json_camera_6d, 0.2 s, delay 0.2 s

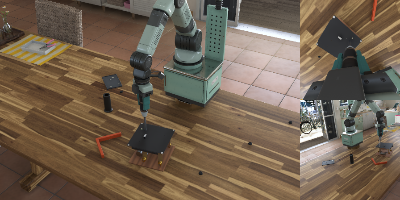R -28 20 1701, 4 82 57, -50 -48 72, 37. Camera 1263, -4 -81 -58
{"arm": {"position": [-0.028, 0.020, 1.701], "rotation": [-0.865, 0.315, -0.390, -0.500, -0.480, 0.721], "gripper": 0.037}}

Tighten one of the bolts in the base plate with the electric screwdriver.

{"arm": {"position": [-0.028, 0.023, 1.703], "rotation": [-0.865, 0.314, -0.392, -0.500, -0.481, 0.720], "gripper": 0.000}}
